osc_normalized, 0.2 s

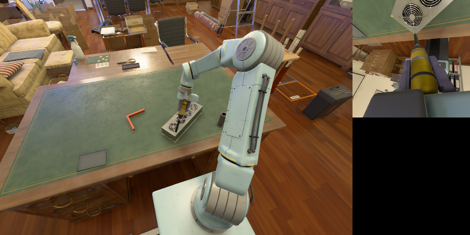R 501 -14 985, -33 36 -87, -15 -93 -33, 33. Base. Camera 14 161 1524, 62 -19 -76, -30 -95 0

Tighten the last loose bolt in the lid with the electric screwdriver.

[-0.118, 0.151, 0.079, -0.238, -0.192, -0.011, 0.99, 0.000, 0.000, 0.000]
